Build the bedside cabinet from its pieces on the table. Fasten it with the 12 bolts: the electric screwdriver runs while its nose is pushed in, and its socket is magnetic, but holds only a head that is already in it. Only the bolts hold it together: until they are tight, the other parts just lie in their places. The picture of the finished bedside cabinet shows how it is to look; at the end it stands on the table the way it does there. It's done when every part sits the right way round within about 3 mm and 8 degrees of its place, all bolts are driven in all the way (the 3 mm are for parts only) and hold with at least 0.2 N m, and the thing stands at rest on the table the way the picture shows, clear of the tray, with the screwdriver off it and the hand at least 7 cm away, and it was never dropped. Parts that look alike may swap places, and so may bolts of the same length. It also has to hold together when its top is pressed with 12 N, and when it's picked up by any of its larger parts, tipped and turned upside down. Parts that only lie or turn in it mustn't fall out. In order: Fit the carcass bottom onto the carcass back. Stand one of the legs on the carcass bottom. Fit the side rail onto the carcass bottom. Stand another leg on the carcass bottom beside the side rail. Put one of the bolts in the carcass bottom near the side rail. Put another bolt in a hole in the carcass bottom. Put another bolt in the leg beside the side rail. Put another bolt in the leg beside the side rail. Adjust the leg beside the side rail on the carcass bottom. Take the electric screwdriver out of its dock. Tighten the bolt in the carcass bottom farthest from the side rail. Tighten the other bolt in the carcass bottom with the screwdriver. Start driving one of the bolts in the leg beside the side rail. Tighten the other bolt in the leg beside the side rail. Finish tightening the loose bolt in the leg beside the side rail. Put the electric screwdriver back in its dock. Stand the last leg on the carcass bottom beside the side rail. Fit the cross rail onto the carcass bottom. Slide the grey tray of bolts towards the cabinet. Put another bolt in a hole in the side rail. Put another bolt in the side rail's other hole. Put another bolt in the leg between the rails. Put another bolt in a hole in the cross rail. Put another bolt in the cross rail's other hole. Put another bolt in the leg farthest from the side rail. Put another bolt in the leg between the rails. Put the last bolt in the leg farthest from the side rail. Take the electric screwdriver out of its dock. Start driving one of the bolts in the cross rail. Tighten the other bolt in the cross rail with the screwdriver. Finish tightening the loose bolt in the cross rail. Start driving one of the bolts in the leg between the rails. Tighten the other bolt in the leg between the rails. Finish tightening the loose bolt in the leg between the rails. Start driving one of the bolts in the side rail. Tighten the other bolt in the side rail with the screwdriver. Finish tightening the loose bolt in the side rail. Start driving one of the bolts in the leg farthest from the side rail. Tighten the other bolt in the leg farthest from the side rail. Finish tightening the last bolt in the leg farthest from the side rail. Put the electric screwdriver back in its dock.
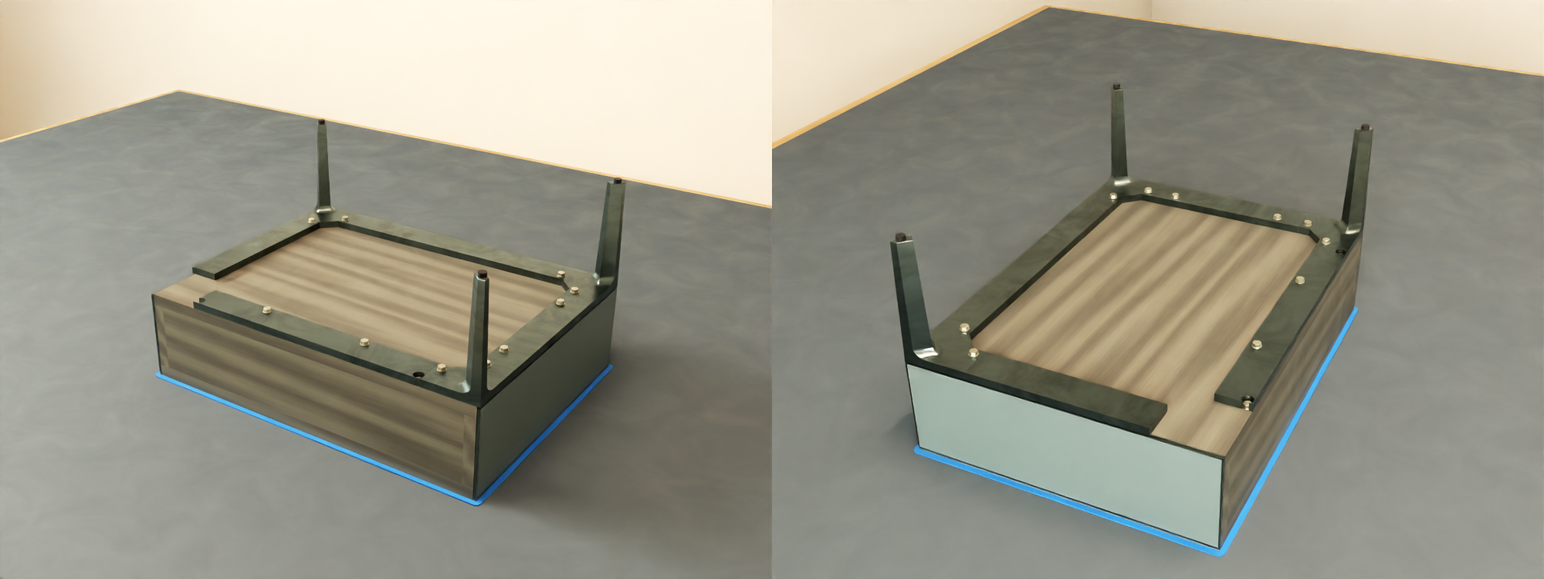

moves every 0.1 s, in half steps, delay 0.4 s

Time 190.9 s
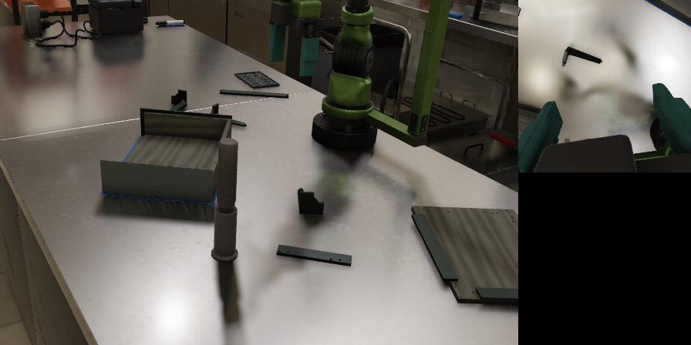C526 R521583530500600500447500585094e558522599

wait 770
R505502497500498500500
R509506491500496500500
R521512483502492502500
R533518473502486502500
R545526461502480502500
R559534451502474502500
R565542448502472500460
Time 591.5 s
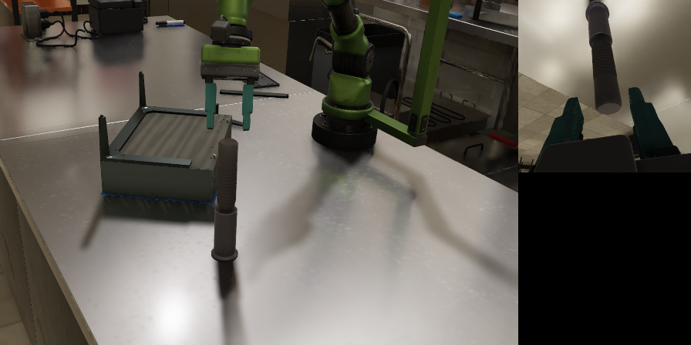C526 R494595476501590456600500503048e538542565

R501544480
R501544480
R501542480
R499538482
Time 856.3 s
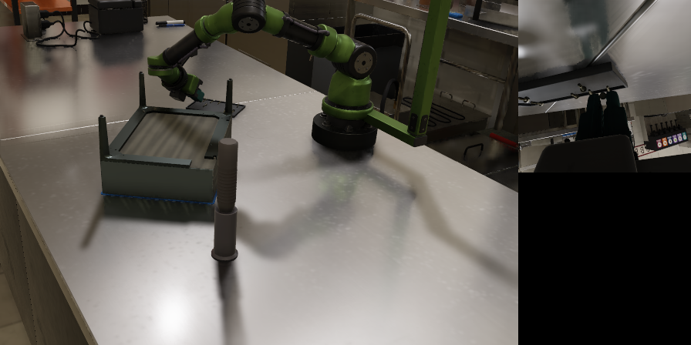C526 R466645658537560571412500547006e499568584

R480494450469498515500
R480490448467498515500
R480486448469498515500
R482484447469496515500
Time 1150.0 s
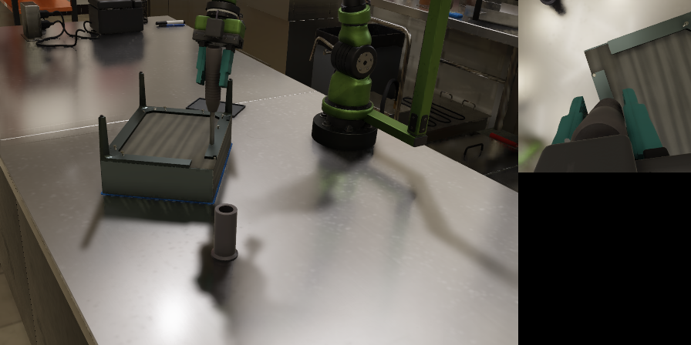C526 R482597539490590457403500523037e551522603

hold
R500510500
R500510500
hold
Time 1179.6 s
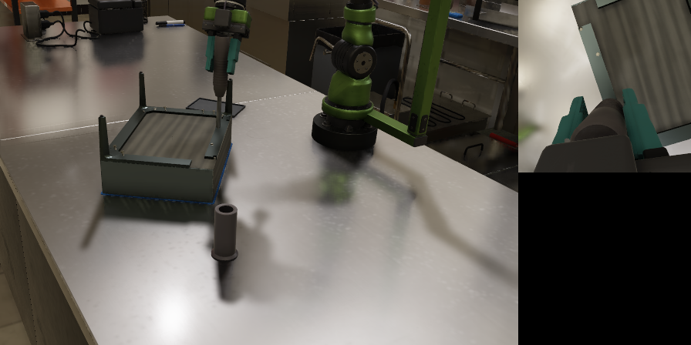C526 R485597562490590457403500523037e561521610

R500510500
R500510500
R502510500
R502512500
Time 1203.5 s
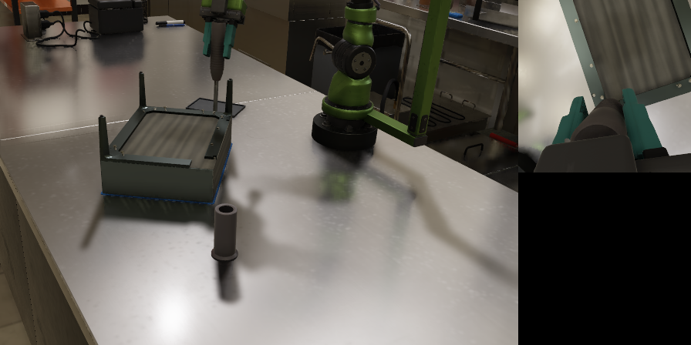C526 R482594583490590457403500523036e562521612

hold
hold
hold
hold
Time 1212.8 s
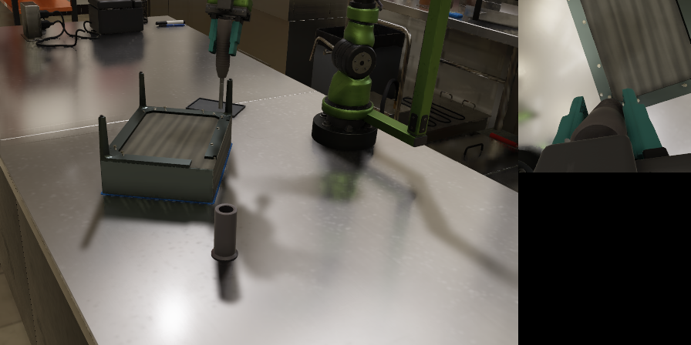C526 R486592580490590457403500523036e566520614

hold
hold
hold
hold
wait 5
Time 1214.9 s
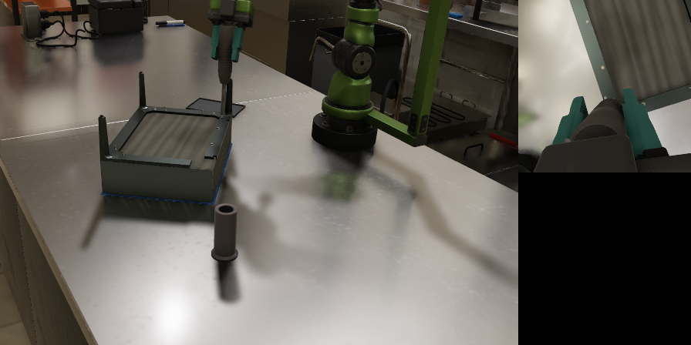C526 R487595579490590457403500523036e566520613

R500510500
hold
hold
hold
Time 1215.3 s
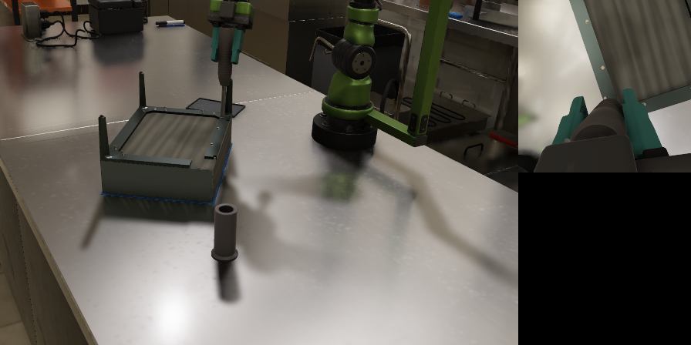C526 R487596579490590457403500523036e566520613

R502506500
hold
hold
hold
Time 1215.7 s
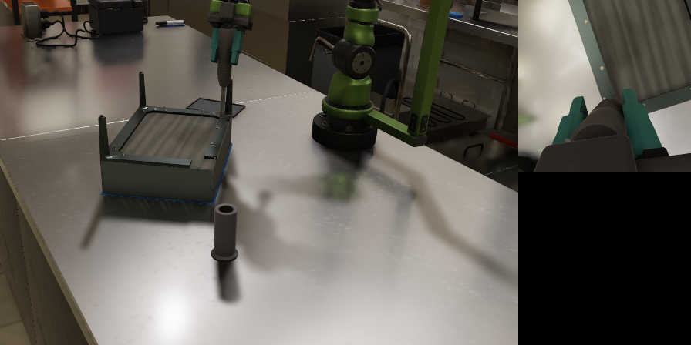C526 R487597579489589457403500523036e566520613

R502506500
R502508500
R502510500
R502510500
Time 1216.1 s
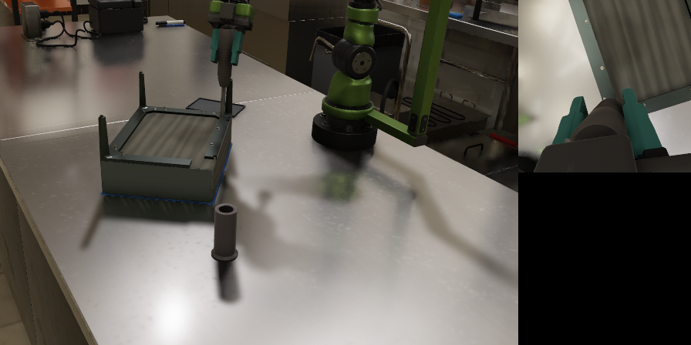C526 R487597579489589457403500523036e566520613

R502510500
hold
hold
hold
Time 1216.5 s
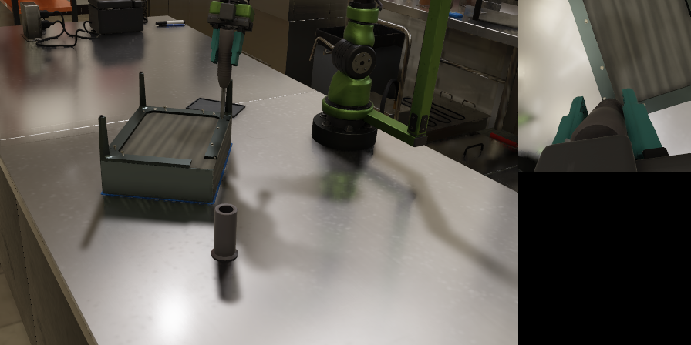C526 R487597579489589457403500523036e566520613

hold
hold
hold
R502510500
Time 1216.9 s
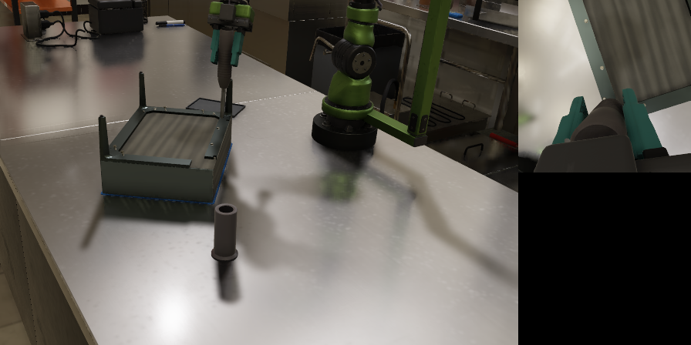C526 R487597579489589457403500523036e565520613

hold
R502510500
R502510500
hold
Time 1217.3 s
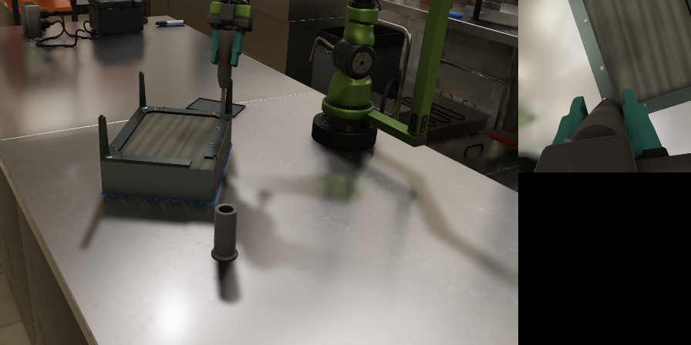C526 R487597579489589457403500523036e565520613

R502510500
hold
R502510500
R502512500
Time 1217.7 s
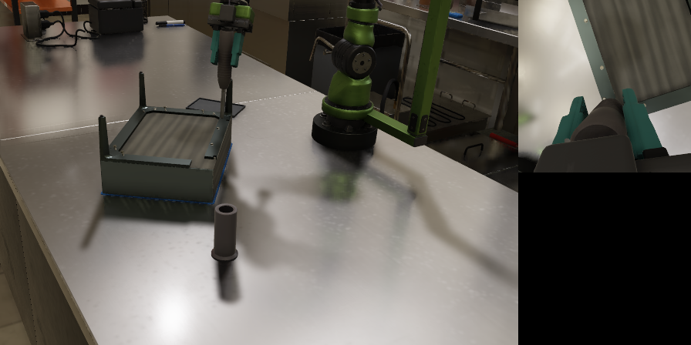C526 R487598579489589457403500523036e565520613

hold
R502510500
hold
hold
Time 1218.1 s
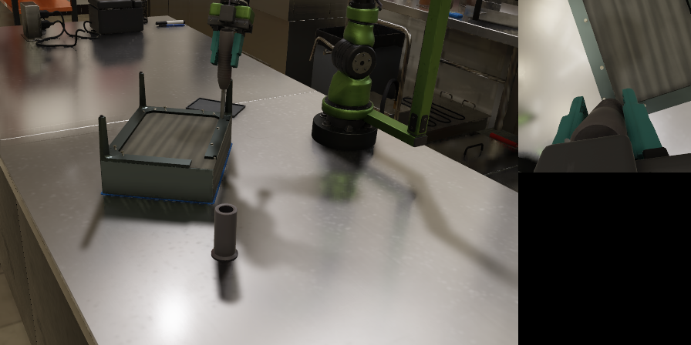C526 R487598579489589457403500523036e565520613

hold
R502510500
hold
hold
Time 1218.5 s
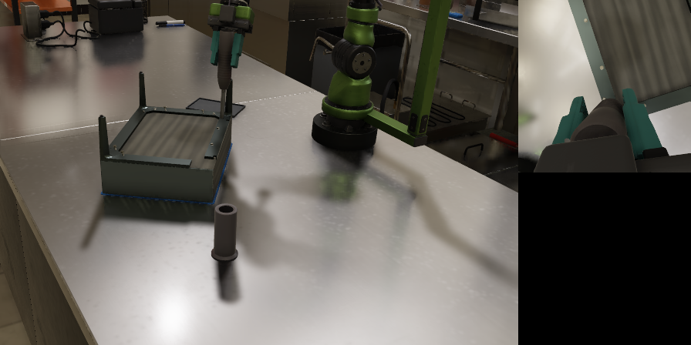C526 R487598579489589456403500523036e565520613

hold
hold
hold
hold
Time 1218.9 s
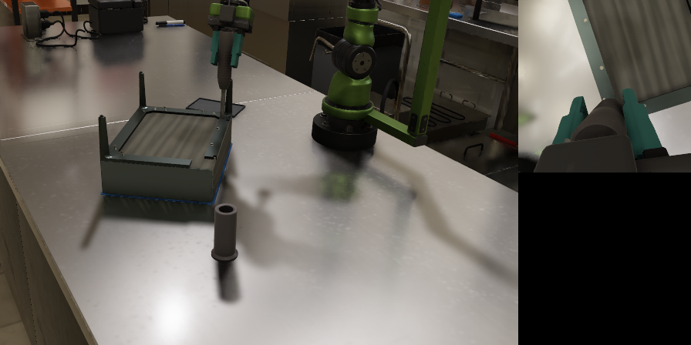C526 R486598579489589457403500523036e565520613

hold
hold
hold
hold
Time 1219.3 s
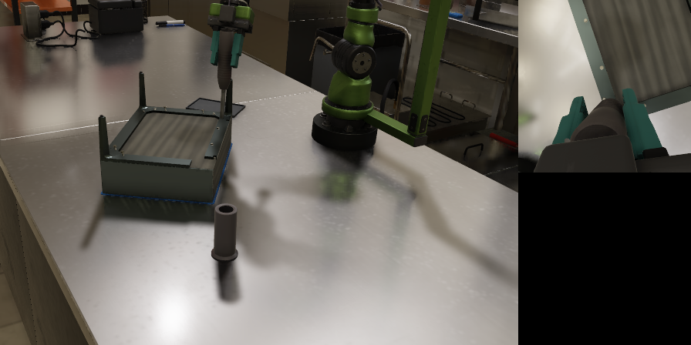C526 R486598579489589457403500523036e565520613

hold
hold
hold
hold
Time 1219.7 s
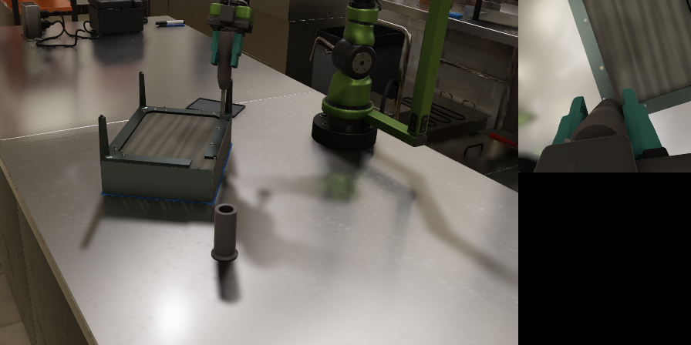C526 R486598579489589457403500523036e565520613

hold
hold
hold
hold
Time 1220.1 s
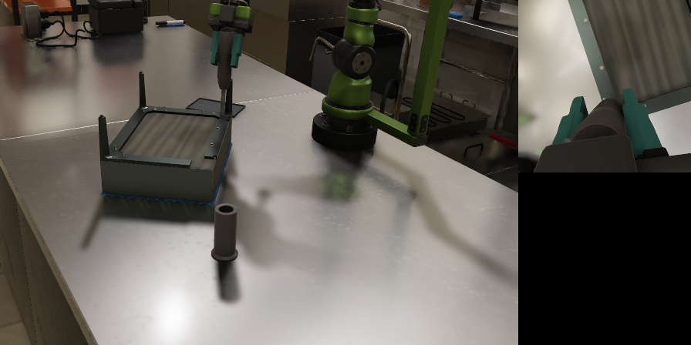C526 R486598579489589457403500523036e565520613

hold
hold
R502506500
R504500501
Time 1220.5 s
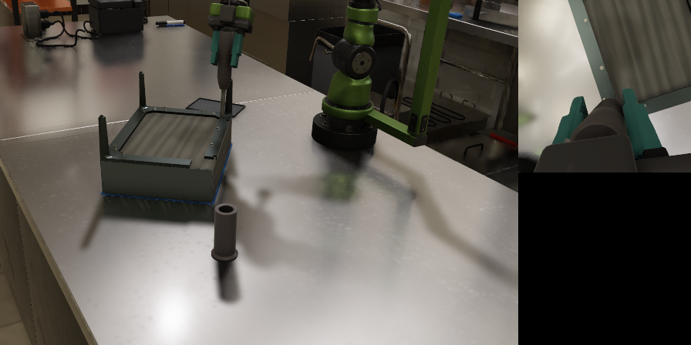C526 R486598579489589457403500523036e565520613

R504488501
R502480500
R498472502502500498500
R489470504
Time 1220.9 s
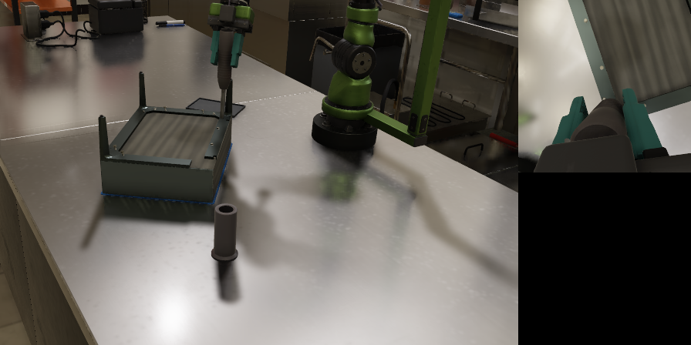C526 R486598579489589457403500523036e565520613

R470478507
R449488512
R433494516
R422498520
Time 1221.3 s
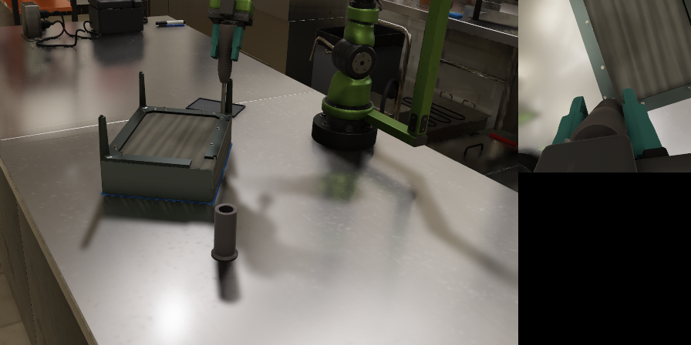C526 R486593579490590457403500523036e566520614

R420502522
R420502522
R422502522
R430502519e434522483
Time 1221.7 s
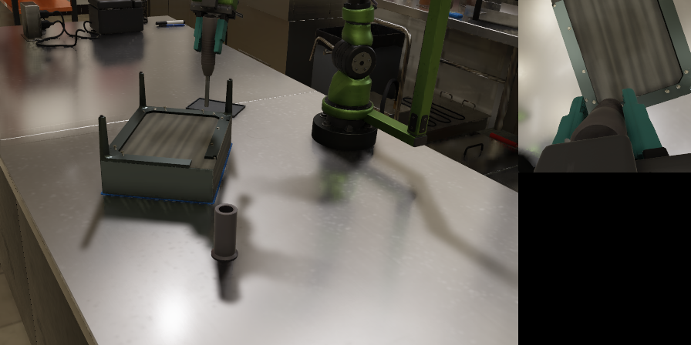C526 R475591582490590457403500523036e558521611

R451502514
R471502505
R487500504
hold
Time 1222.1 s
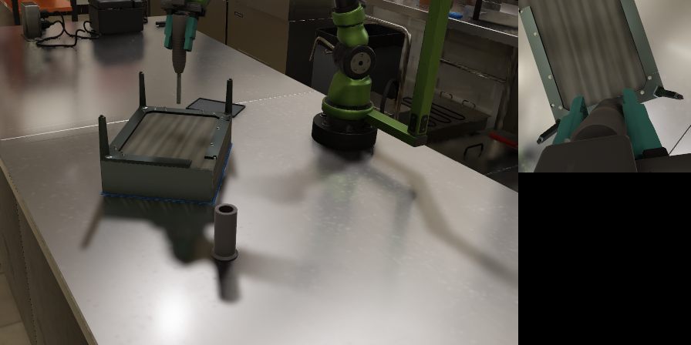C526 R458592586490590457403500523036e541524607

hold
hold
hold
hold
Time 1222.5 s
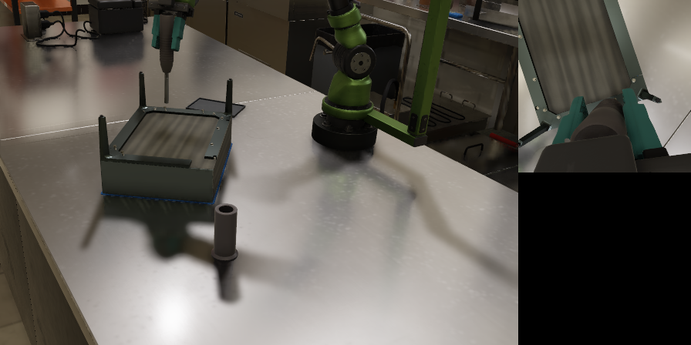C526 R452593588490590457403500523036e534527605

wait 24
R500500500
R498504500
R498508500
R500508502
R500506502
R500506500
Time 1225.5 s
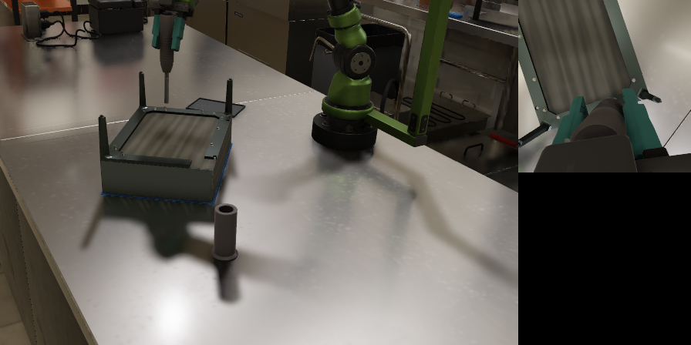C526 R452593588490590457403500523036e534527605

R500506500
R502506500
R502508500
R502510500
